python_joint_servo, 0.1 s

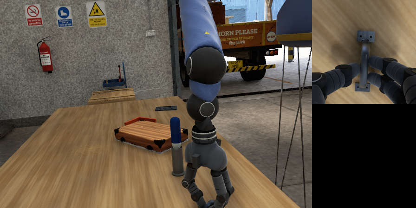R joints 81 -11 -125 59 -57 8 47, 780 224 797, -1 0 -100, -48 88 0, 10, tips 0 -16 176, 15 16 177, -15 16 177. Torso joints 886. Base. Camera 1111 776 1222, -35 -91 -23, -92 37 -8
arm.servo_j([1.412, -0.189, -2.178, 1.038, -0.990, 0.139, 0.812])
arm.gripper.move(0.010)
arm.move_thumb(0.000, -0.016, 0.176)
arm.move_index(0.015, 0.016, 0.177)
arm.move_middle(-0.015, 0.016, 0.177)
torso.move(0.886)
base.move(0.000, 0.000, 0.000)

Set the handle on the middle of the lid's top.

arm.servo_j([1.416, -0.186, -2.175, 1.047, -0.992, 0.136, 0.816])
arm.gripper.move(0.000)
arm.move_thumb(0.000, -0.014, 0.174)
arm.move_index(0.015, 0.013, 0.176)
arm.move_middle(-0.015, 0.013, 0.176)
